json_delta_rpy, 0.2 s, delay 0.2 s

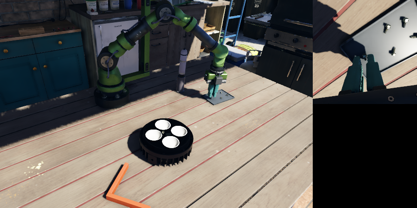R 275 416 33, -1 0 -100, 48 88 0, 12. Camera 861 -393 590, -66 51 -55, 59 80 4

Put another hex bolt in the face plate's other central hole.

{"arm": {"position": {"x": -5.0, "y": 2.1, "z": -6.5}, "grip": 0.12}}
